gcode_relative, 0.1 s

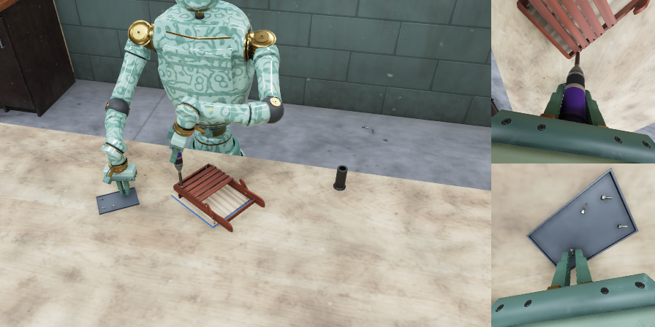R 539 -194 18, 0 0 -100, 20 -98 0, 11. L 518 20 213, 3 -34 -94, 100 8 1, 32. Base. Camera 1659 533 1214, -74 -17 -65, -22 98 0

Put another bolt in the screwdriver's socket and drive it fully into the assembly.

T1 G91 G1 X-0.1 Y-0.1 Z-1.7
T2 G91 G1 X0.0 Y0.0 Z0.0 A0.0 B0.0 C0.0 S0.5
